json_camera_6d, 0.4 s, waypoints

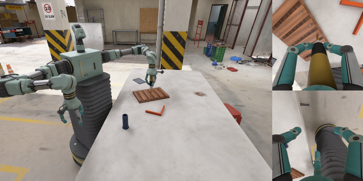R -353 167 827, 0 88 47, -73 -32 60, 96, tips 0 -56 147, 48 28 147, -49 28 147. L 139 -61 1269, 2 90 43, 25 41 -88, 30, tips 0 25 146, 18 -11 146, -20 -12 146. Base. Camera 702, 0 -88 -47
{"right": {"position": [-0.353, 0.167, 0.827], "rotation": [-0.679, 0.345, -0.648, -0.734, -0.322, 0.598], "gripper": 0.096, "thumb": [0.000, -0.056, 0.147], "index": [0.048, 0.028, 0.147], "middle": [-0.049, 0.028, 0.147]}, "left": {"position": [0.139, -0.061, 1.269], "rotation": [0.969, -0.126, 0.212, 0.246, 0.410, -0.879], "gripper": 0.030, "thumb": [0.000, 0.025, 0.146], "index": [0.018, -0.011, 0.146], "middle": [-0.020, -0.012, 0.146]}, "base": [0.000, 0.000, 0.000]}

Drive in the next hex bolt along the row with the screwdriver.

{"right": {"position": [-0.352, 0.167, 0.827], "rotation": [-0.678, 0.347, -0.649, -0.735, -0.332, 0.591], "gripper": 0.096, "thumb": [0.000, -0.056, 0.147], "index": [0.049, 0.028, 0.147], "middle": [-0.049, 0.028, 0.147]}, "left": {"position": [0.138, -0.056, 1.272], "rotation": [0.969, -0.125, 0.213, 0.245, 0.412, -0.878], "gripper": 0.015, "thumb": [0.000, -0.007, 0.127], "index": [-0.020, 0.010, 0.114], "middle": [0.018, 0.011, 0.115]}, "base": [0.000, 0.000, -0.001]}
